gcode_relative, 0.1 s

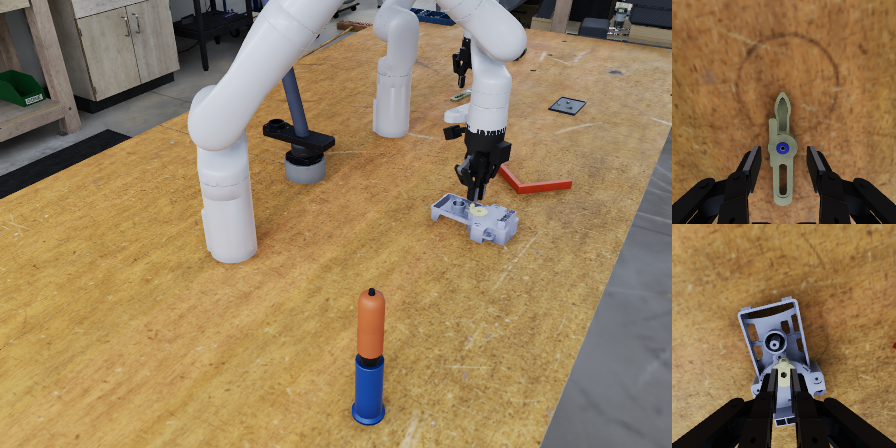R 426 14 83, 0 -1 -100, 33 94 -1, 14. L 136 698 37, 0 0 -100, 98 -21 0, 50. Camera 752 -1003 692, -46 69 -56, 84 55 -1

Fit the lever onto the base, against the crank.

T1 G91 G1 X-0.2 Y0.0 Z8.0
T2 G91 G1 X0.1 Y0.0 Z-3.1
